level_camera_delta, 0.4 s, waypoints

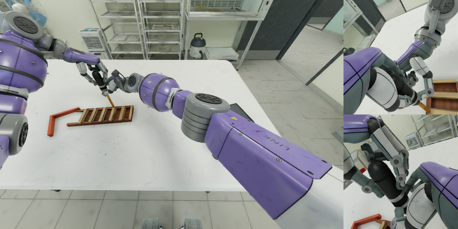R -323 338 434, -86 46 -20, -24 -2 97, 14, tips 17 26 107, 18 65 108, 6 45 63, -10 43 55. L -314 287 435, 6 100 -1, -81 4 -59, 22, tips 16 -25 125, 24 -63 125, 5 -61 126, -10 -43 56. Base. Head 0 50. Camera 1236, 0 77 64, 100 0 0

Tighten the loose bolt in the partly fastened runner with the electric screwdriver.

R501503501499500500486t502519490i504480489m500500500r500499500 L501499500500500500485t503478493i498510497m501510496r500500500 B500500500
